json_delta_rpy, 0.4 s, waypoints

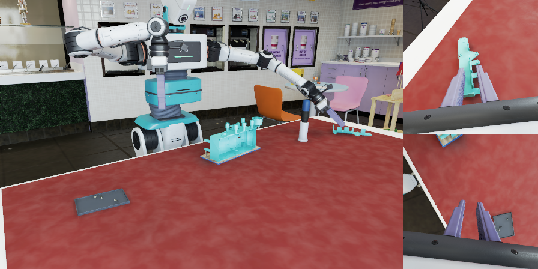R 451 -280 257, 1 -1 -100, 87 -50 1, 25. L 570 711 54, 58 42 -70, 55 -83 -5, 26. Base. Camera 1365 -744 462, -78 54 -30, 57 82 -1

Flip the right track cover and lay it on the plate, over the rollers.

{"right": {"position": {"x": -0.2, "y": 0.0, "z": -0.1}}, "left": {"position": {"x": 20.9, "y": 13.5, "z": -24.6}, "grip": 0.14}, "base": {"forward": 0.0, "left": 0.1, "turn_left": 0.0}}
